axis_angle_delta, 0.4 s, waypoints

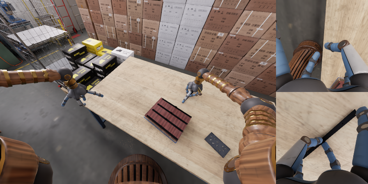R 753 -536 22, 0 -1 -100, 73 69 0, 3, tips 0 -11 178, 128 0 171, 0 11 179, -127 0 171. L 570 435 166, -1 1 -100, 95 31 0, 28, tips 0 24 179, 146 0 157, 0 -24 179, -146 0 157. Base. Head 0 50. Camera 114 0 836, 64 0 -77, 0 -100 0

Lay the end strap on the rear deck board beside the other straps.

right position: -1.4 3.8 5.0; rotation: -0.07 -0.31 0.95 0.4; gripper: 0.0; thumb: 0.0 1.0 -0.5; index: -0.8 0.0 0.5; middle: 0.0 -1.5 -0.8; ring: 1.1 0.0 0.6
left position: 0.0 0.0 0.0; rotation: -0.53 0.19 -0.83 0.2; gripper: 2.8; thumb: 0.0 0.0 0.0; index: 0.0 0.0 0.1; middle: 0.0 0.0 0.0; ring: 0.1 0.0 0.1
base: 0.0 0.0 0.0
head: -0.2 0.1
